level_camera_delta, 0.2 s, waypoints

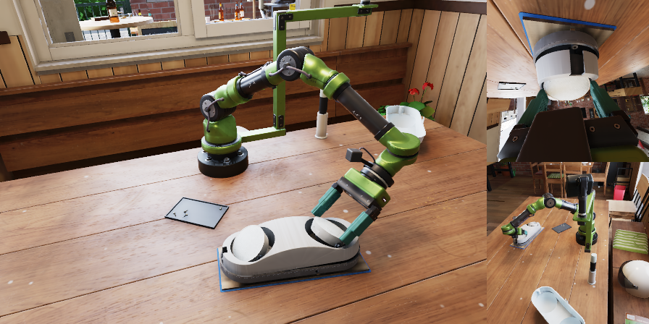R 168 469 556, -70 63 -32, 45 5 -89, 83. Camera 556, -2 49 87, 100 5 0

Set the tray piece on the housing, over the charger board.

R501502499500499500494
